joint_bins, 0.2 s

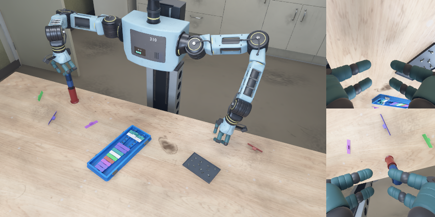R joints 82 87 -69 126 -83 101 -39, 362 -340 232, 0 1 -100, -20 -98 -1, 23, tips 19 -20 109, 19 19 109, -19 20 109, -19 -19 109. L joints 45 113 -79 114 -66 51 5, 287 457 62, 8 -29 -95, 96 28 0, 30, tips 19 23 109, 19 -23 109, -19 -23 109, -19 23 109. Torso joints 658. Base. Camera 1151 544 987, -68 -29 -67, -42 91 3

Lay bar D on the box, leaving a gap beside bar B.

128 128 128 128 128 128 128 54 128 128 128 128 128 128 128 128 128 128 128 128 129 136 116 110 151 117 137 68 128 128 128 128 128 128 128 128 128 128 128 128 128 128 128 128
